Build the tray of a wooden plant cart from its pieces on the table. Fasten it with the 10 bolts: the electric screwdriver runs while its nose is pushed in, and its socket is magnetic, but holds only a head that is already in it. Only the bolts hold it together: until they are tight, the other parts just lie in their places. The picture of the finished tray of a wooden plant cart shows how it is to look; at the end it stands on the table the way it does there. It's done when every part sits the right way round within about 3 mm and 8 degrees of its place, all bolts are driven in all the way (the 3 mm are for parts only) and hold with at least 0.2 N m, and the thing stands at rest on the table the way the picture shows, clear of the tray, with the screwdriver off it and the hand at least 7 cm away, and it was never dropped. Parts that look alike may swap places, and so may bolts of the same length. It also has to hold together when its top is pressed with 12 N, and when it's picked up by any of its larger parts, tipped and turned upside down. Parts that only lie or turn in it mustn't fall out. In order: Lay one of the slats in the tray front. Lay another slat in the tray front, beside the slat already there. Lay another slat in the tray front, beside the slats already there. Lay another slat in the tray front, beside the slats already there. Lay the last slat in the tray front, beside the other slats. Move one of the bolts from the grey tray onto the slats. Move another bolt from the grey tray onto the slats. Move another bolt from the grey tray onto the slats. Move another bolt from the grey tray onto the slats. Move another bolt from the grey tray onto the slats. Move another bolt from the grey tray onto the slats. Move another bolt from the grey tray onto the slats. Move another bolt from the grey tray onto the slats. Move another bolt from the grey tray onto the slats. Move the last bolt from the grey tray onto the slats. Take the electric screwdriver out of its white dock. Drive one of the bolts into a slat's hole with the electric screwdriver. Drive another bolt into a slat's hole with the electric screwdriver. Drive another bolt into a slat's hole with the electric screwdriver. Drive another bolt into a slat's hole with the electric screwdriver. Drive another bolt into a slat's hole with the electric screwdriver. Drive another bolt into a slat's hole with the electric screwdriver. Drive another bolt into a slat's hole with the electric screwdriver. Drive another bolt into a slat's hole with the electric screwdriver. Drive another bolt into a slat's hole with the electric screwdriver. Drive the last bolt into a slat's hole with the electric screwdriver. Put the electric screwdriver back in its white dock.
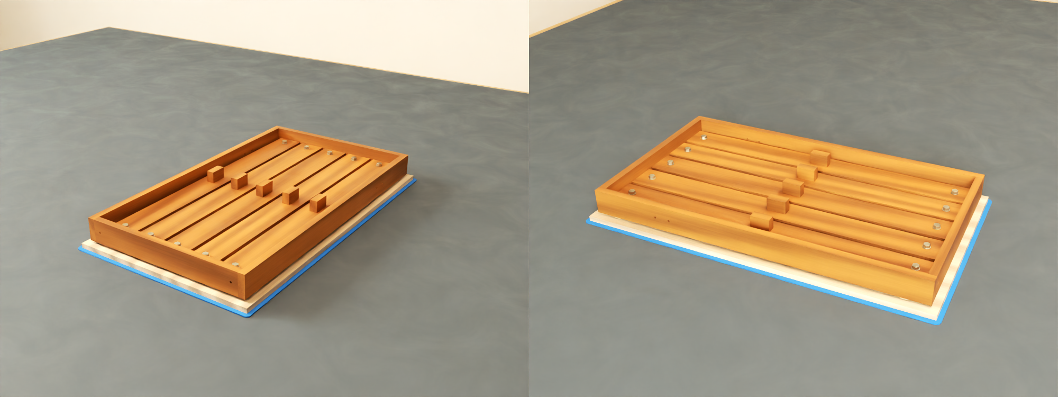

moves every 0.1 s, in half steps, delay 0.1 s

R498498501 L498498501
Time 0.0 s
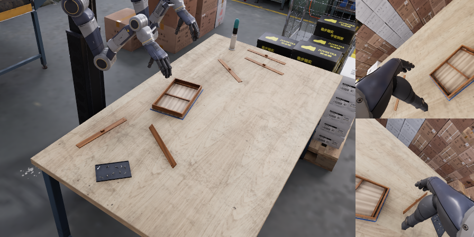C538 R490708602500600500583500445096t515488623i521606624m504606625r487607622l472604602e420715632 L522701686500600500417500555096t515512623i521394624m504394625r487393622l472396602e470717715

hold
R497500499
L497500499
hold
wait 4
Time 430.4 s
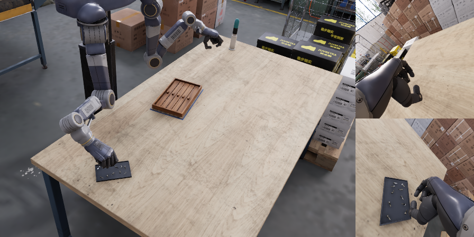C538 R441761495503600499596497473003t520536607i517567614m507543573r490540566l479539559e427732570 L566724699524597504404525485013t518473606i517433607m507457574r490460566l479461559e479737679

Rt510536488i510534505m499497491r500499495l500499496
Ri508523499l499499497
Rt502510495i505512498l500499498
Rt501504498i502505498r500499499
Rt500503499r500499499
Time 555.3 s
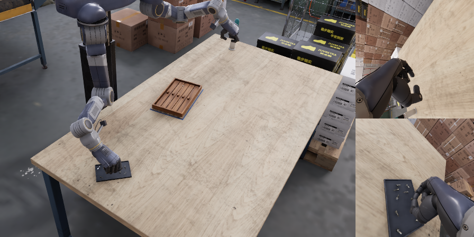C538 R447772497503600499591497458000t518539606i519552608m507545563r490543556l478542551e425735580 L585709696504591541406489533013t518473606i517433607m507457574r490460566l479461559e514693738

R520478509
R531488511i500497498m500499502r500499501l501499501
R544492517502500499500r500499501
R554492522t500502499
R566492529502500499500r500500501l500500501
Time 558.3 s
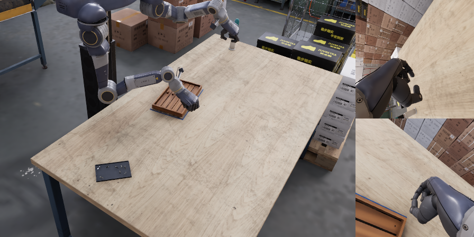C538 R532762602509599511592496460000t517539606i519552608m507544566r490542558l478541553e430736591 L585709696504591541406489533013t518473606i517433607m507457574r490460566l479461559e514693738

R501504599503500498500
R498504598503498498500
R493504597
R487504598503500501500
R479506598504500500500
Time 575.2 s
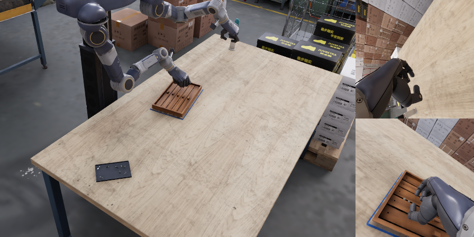C538 R522768666511598517592496461010t517529606i518564608m506544574r490540566l479539559e445731605 L585709696504591541406489533013t518473606i517433607m507457574r490460566l479461559e515693738

R511454446498494501500i500497500
R511468420498492501500t500501500
R511480405498488501500
R507488399497488502500t501502498i501495498m500500499r500500499
R503490396496490500500t501506497i502492496m500500497r500500497l500500498
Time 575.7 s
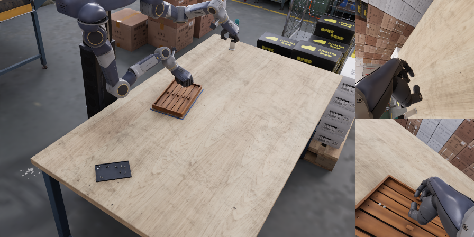C538 R525759647509598516595497468005t517532606i518561608m506544574r490540566l479539559e440733598 L585709696504591541406489533013t518473606i517433607m507457574r490460566l479461559e515693738

R500490398496490500500t501507497i502492496l501500497
R497492398497488499500t499499501i499503501m500500502r500500501l500500501
R491494397497488499500m500500502l500500502
R487494397496490500500m500500502l500500502
R484494396496490500500m500500501
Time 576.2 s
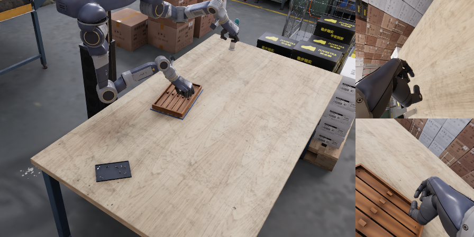C538 R525757619507599514597496478002t517534605i518559607m506544573r490540566l479539559e428736592 L585709696504591541406489533013t518473606i517433607m507457574r490460566l479461559e514693738

R481496399497490502500t500500501i500501501
R477500401497490502500
R473500401497488499500
R470500401497488499500
R467500403496490500500
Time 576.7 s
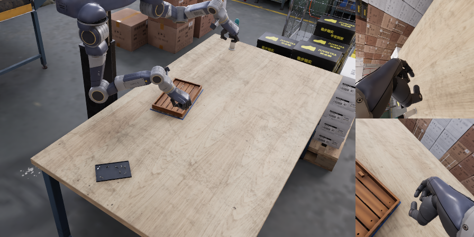C538 R519757591505599512599496488004t517533607i518561608m506544574r490540566l479539559e419737592 L585710696504591541406489533013t518473606i517433607m507457574r490460566l479461559e514693738

R465502404496490500500
R461504404496490500500
R458504404497490499500
R456504405497490499500
R453506407496488500500
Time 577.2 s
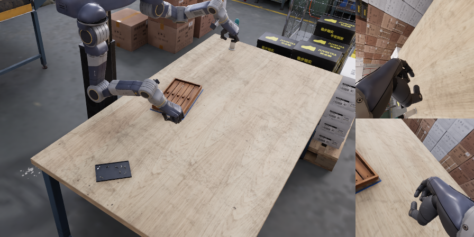C538 R509758565504599509600496497004t517533607i518561608m506544574r490540566l479539559e419737593 L585709696504591541406489533013t518473606i517433607m507457574r490460566l479461559e514693738

R451508408496488500500
R448510410496490500500
R444510412497490502500
R441510414498490501500
R438510416497490499500
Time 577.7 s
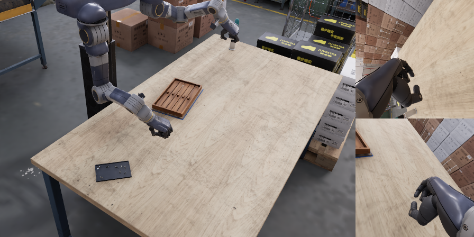C538 R495760540503600506600497508004t517533607i518561608m506544574r490540566l479539559e424736589 L585709696504591541406489533013t518473606i517433607m507457574r490460566l479461559e514693738

R434512419496490500500
R432514422496488500500
R431516425497488499500
R429516429497490499500
R426518431496490500500
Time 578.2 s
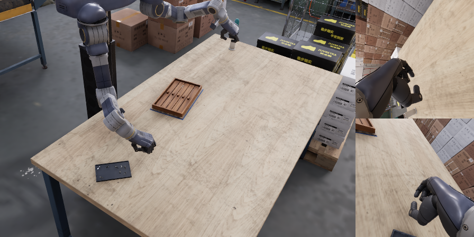C538 R477764518503600504598496518004t517533607i518561608m506544574r490540566l479539559e430734579 L585709696504591541406489533013t518473606i517433607m507457574r490460566l479461559e514693738

R422522436496488500500
R425522446496488500500
R433520455497492499500
R450516466498494501500
R463510476498496501500
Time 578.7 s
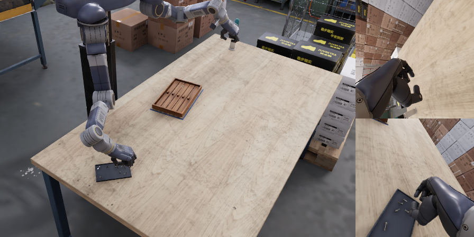C538 R458770503504600502596496527004t517533607i518561608m506544574r490540566l479539559e429731566 L585709696504591541406489533013t518473606i517433607m507457574r490460566l479461559e514693738

R480504487
R492502498498498501500
hold
hold
R500498500
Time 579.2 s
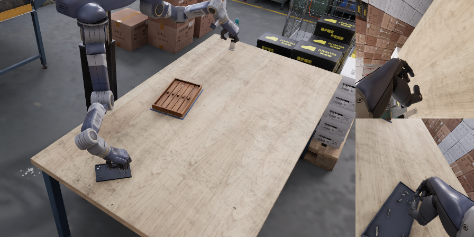C538 R454771500503600501595497529004t517533607i518561608m506544574r490540566l479539559e428729563 L585709696504591541406489533013t518473606i517433607m507457574r490460566l479461559e514693738

hold
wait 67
R498500501
R498508501
R500520500500496500500
R500528500
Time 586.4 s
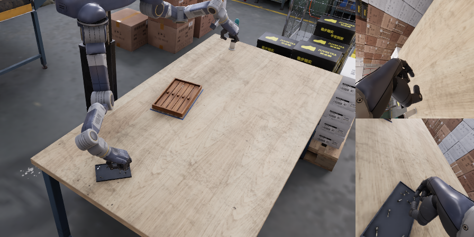C538 R455772500503600501595497530004t517533607i518561608m506544574r490540566l479539559e428729563 L585709696504591541406489533013t518473606i517433607m507457574r490460566l479461559e514693738

R499528498500496500500
R499524498
R499516498
R498510501
R498508501
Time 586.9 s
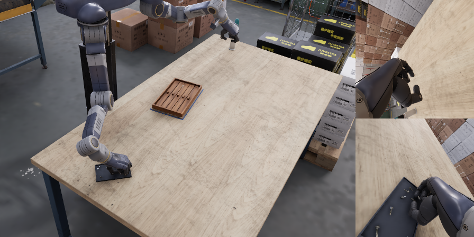C538 R455779500503600501595497532004t517533607i518561608m506544574r490540566l479539559e428729562 L585709696504591541406489533013t518473606i517433607m507457574r490460566l479461559e514693738

R498506501
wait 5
Ri499500500
Rt500503500i500496500
Rt500504500i500495500
hold
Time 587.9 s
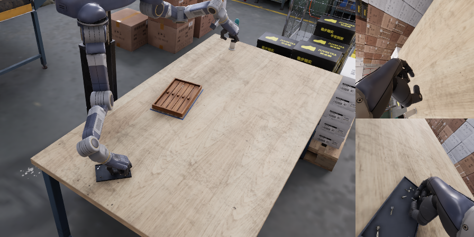C538 R455779500503600501595497532002t517534606i518560608m506544574r490540566l479539559e428729562 L585709696504591541406489533013t518473606i517433607m507457574r490460566l479461559e514693738

Ri500496501
Rt500501501i500496501
Rt500502500i500496500
Rt500502500i500496500
Rt500504500
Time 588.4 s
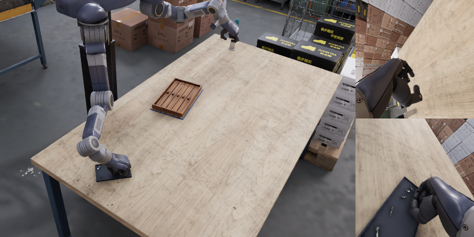C538 R455779500503600501595497532000t517538606i519553608m506543574r490540566l479539559e428729562 L585709696504591541406489533013t518473606i517433607m507457574r490460566l479461559e514693738

Rt500499500i500500501
Rt501502499i501498499m500500499r500500499
Rt501503498i501497498m500500497r500500497l500500498
hold
Ri500497498m500500497r500500497l500500497
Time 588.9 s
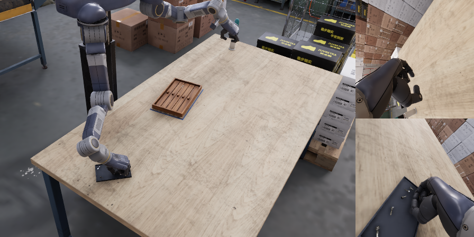C538 R455779500503600501595497532000t518539606i520552607m506543573r490540565l479539559e428729562 L585709696504591541406489533013t518473606i517433607m507457574r490460566l479461559e514693738

R496498500m500500497r500500497
R496494500m500500497l500501498
R497490499m500500497r500501498l500501498
R500488500r500501498
R500486500m500500498
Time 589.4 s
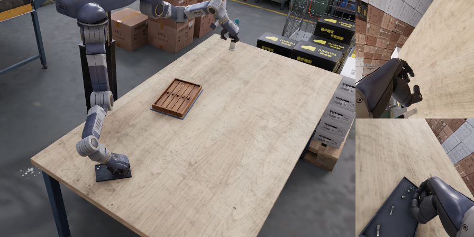C538 R455778500503600501595497532000t518539606i519552607m506544568r490540561l479540555e428729562 L585709696504591541406489533013t518473606i517433607m507457574r490460566l479461559e514693738

R499488503r500501499l500501499
R498488501
R498490501
hold
hold
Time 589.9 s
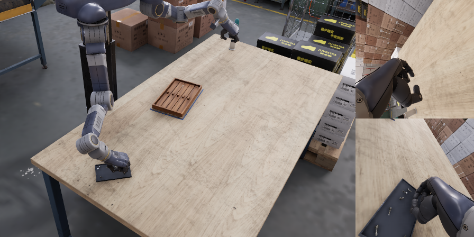C538 R455775500503600501595497532000t518539606i519552607m507544566r490542559l479541554e428729562 L585709696504591541406489533013t518473606i517433607m507457574r490460566l479461559e514693738

hold
hold
Ri501496498
hold
hold
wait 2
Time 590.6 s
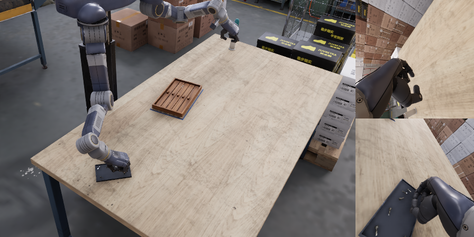C538 R455775500503600501595497532000t518539606i520552608m506544566r490542559l479541554e428729562 L585709696504591541406489533013t518473606i517433607m507457574r490460566l479461559e514693738

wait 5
Rt500503499
hold
R498498501
R498488501
R498476501m500501499r500500499l500500499
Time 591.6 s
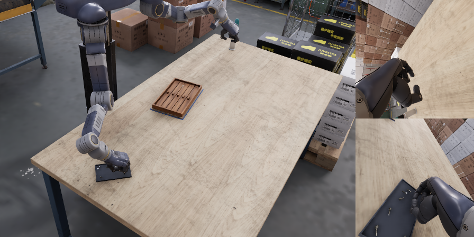C538 R455775500503600501595497532000t518539606i520552608m506544566r490542559l479541554e428729562 L585709696504591541406489533013t518473606i517433607m507457574r490460566l479461559e514693738

R502468503
R508468505t500502499
R516476511500502500500
R525484517499504498500i500497498
R536488527499506498500
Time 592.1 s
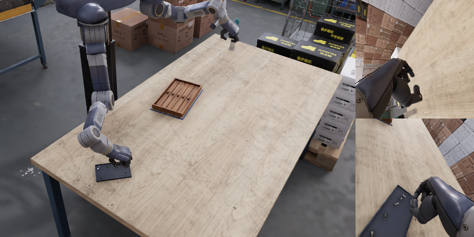C538 R458768502503600500595497531000t518539606i520552608m506545566r490542558l478541553e429729563 L585709696504591541406489533013t518473606i517433607m507457574r490460566l479461559e514693738

R547490534500508500500
R556490543500508500500
R562492553499510498500
R567492562499512498500
R569490568499512498500
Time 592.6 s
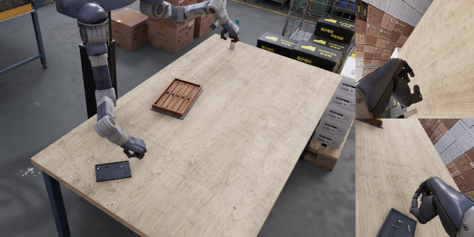C538 R473765513503600499597497523000t518539606i519552608m507545566r490542558l478541553e430733573 L585709696504591541406489533013t518473606i517433607m507457574r490460566l479461559e514693738

R567490571499510498500
R564492575499510498500
R562492579499512498500
R559494581499512498500m500500501l500500501
R557494582499510498500
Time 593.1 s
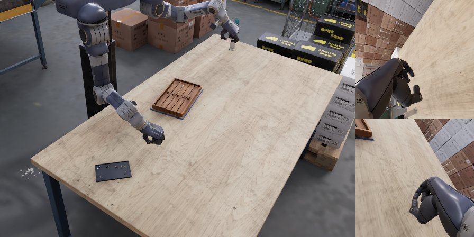C538 R491763534504600498599497513000t518539606i519552608m507545566r490542558l478541553e425736587 L585709696504591541406489533013t518473606i517433607m507457574r490460566l479461559e514693738

R553494584499510498500
R550496587497512499500
R548498590497512499500
R545498590499510498500
R542498589499510498500
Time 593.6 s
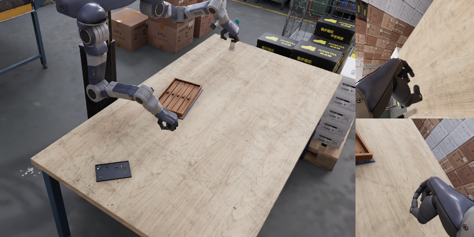C538 R506762558503600495600497502000t518539606i519552608m507544566r490542558l478541554e418737594 L585709696504591541406489533013t518473606i517433607m507457574r490460566l479461559e514693738

R539500591500510500500
R537500592500510500500
R536500593499512498500
R532500596499512498500
R528500596499510498500
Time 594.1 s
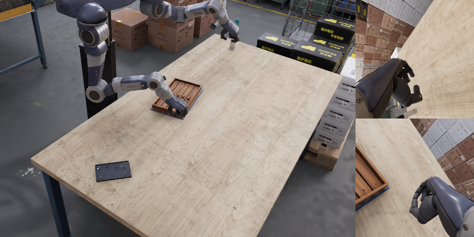C538 R517762583503600494600497493000t518539606i519552608m507544566r490542558l478541554e416737593 L585709696504591541406489533013t518473606i517433607m507457574r490460566l479461559e514693738

R523500597500510500500
R520502599500512500500
R518502600499512498500
R515504599500510500500
R513504599498510501500
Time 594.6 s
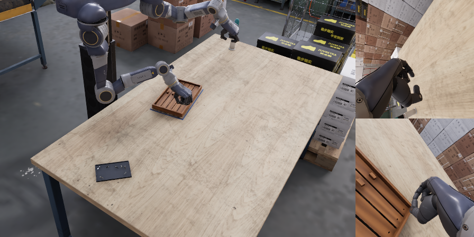C538 R524763610503600492598496483000t518539606i519552608m507544566r490542558l478541554e425736591 L585709696504591541406489533013t518473606i517433607m507457574r490460566l479461559e514693738

R508504599498512501500
R504504599500512500500
R499506600500512500500
R495508600500512500500
R493508594500510500500
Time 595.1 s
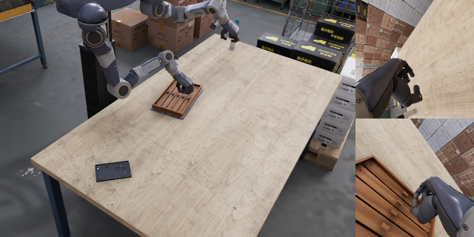C538 R526765638501600491596497472000t518539606i519552608m507544566r490542558l478541554e442733596 L585709696504591541406489533013t518473606i517433607m507457574r490460566l479461559e514693738

R489508587500510500500
R486506575500510500500
R486506563500508500500
R487506551500506500500
R489506538500504500500
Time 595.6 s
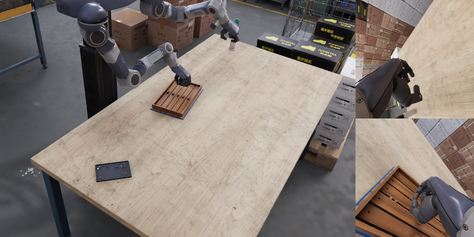C538 R523767659500599490593496464000t518539606i519552608m507544566r490542558l478541554e452727609 L585709696504591541406489533013t518473606i517433607m507457574r490460566l479461559e515693738

R492514524
R494522513500502500500t499501500
R495524503
R496520500
R496518498
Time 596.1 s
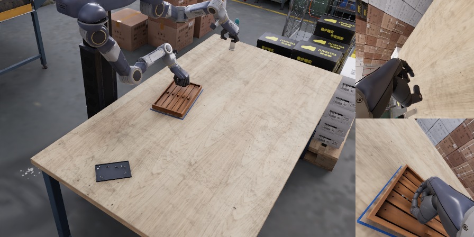C538 R522772664500599489592496461000t517539606i519552608m507544566r490542558l478541554e454725613 L585709696504591541406489533013t518473606i517433607m507457574r490460566l479461559e515693738

R497512499
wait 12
R499500498
hold
hold
R497498499
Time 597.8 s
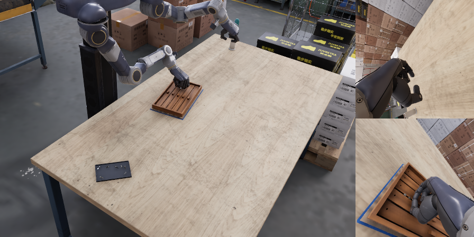C538 R522774664500599489592496462000t517539606i519552608m507544566r490542558l478541554e454725613 L585709696504591541406489533013t518473606i517433607m507457574r490460566l479461559e515693738

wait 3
Rt501501499
hold
hold
Rt500502500
hold
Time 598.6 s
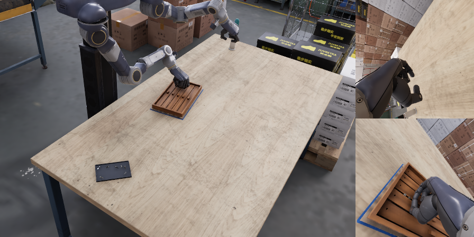C538 R522774664500599489592496462000t518539606i519552607m507544566r490542558l478541554e453725613 L585709696504591541406489533013t518473606i517433607m507457574r490460566l479461559e515693738

hold
Rt500501500i500499499
Rt500499500i500500499
Rt500498500i500502500
Rt500496500i500503500
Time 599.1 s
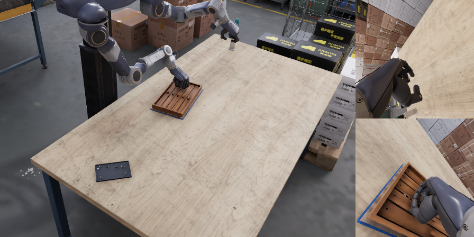C538 R522774664500599489592496462000t517539606i519552607m507545566r490542558l478541554e453725613 L585709696504591541406489533013t518473606i517433607m507457574r490460566l479461559e515693738

Rt500495500i499504500
Rt500488500i498513500m500500502r500499503l500500502
Rt500491500i498513500m500501503r500499505
Rt500493500m500501504r500500504
Rm500499505r500501503l500500502
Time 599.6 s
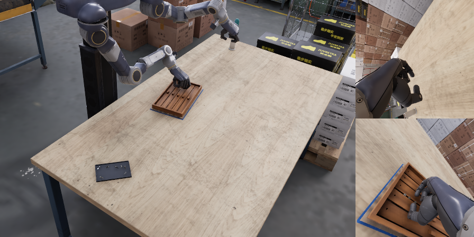C538 R522774664500599489592496462013t517528606i517566608m507545569r490541562l478541555e453725613 L585709696504591541406489533013t518473606i517433607m507457574r490460566l479461559e515693738

Rr500499503l501499503
Rm500499503r500499503
Rl501498503
Rl500499501
Rl500499501
Rm500500501
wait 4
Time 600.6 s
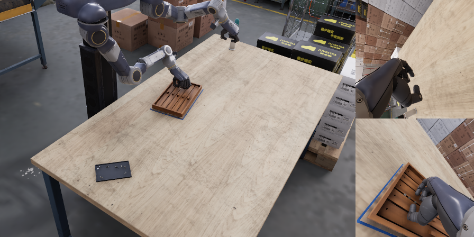C538 R522774664500599489592496462014t517526606i517568608m507544574r490540566l479539560e453725613 L585709696504591541406489533013t518473606i517433607m507457574r490460566l479461559e515693738

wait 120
R497492499
R497482499t500501500i500499500
R497466499t500505500i501495500
R499450498
R503446482500504500500i501495500
R507452455501512502500i500496500
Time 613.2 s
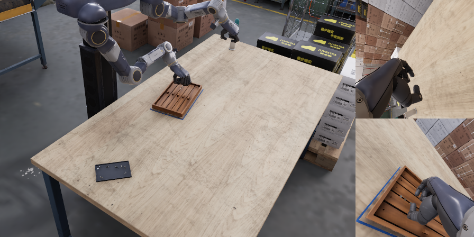C538 R522768664500599489592496462009t517530606i518564608m507544574r490540566l479539560e454725613 L585709696504591541406489533013t518473606i517433607m507457574r490460566l479461559e515693738

R509466428501520502500t500501500
R510480408501526502500t500502500i500499500
R506488401502528499500t500500499i500498499
R502488402502528499500t501503498i501495498m500500497r500500498l500501498
R497490402500526500500t501506497i502492497r500500497l501500497
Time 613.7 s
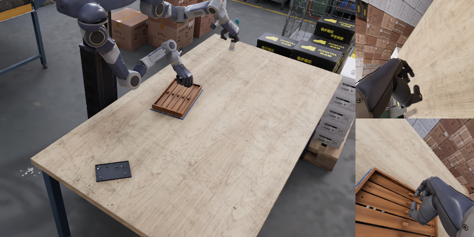C538 R524759644497600492583498445004t517533606i518561608m507544574r490540566l479539560e452727606 L585710696504591541406489533013t518473606i517433607m507457574r490460566l479461559e515693738

R493490400500526500500i501494498m500500497l501500497
R489492400503526501500t499499502i499504502m500500502r500500502l500500502
R486494400503526501500r500500502l500500502
R482496400500526500500
R477496401500526500500r500500501l500500501
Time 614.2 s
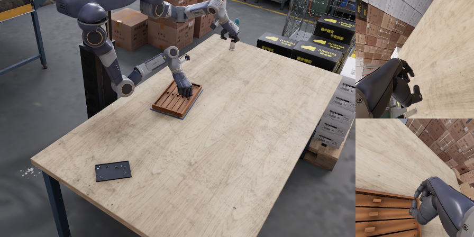C538 R523757617495600495567500426001t518535606i518558607m507544573r490540565l479539559e445732598 L585709696504591541406489533013t518473606i517433607m507457574r490460566l479461559e514693738

R472496399502526499500t500499500
R468498402502524499500
R465500404500524500500
R462500406500524500500
R460500407502526499500
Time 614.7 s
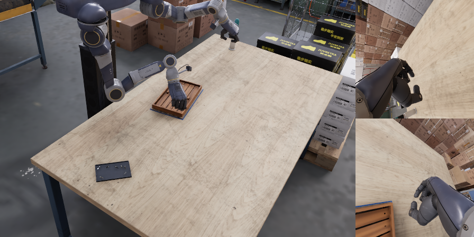C538 R516757590495600498547501412003t517534606i518560608m507544574r490540566l479539560e436735593 L585709696504591541406489533013t518473606i517433607m507457574r490460566l479461559e514693738

R458502408502526499500
R457502409499524498500
R453504411499524498500
R450506413502524499500
R448506414502526499500
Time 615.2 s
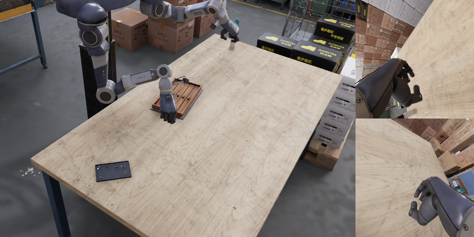C538 R504757565495600500526501403003t517533606i518560608m507544574r490540566l479539560e427736591 L585709696504591541406489533013t518473606i517433607m507457574r490460566l479461559e514693738

R445508417500526500500
R441510419500524500500
R439512418501524497500
R437512419501526497500
R435512423499526498500
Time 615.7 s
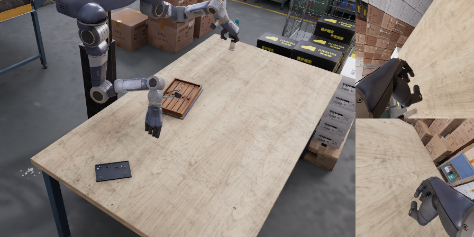C538 R489760542497600503502503400003t517533606i518560608m507544574r490540566l479539560e421737592 L585709696504591541406489533013t518473606i517433607m507457574r490460566l479461559e514693738

R432514427499526498500
R427518430502526499500
R425520434502526499500
R423520438499526498500
R420520442499526498500
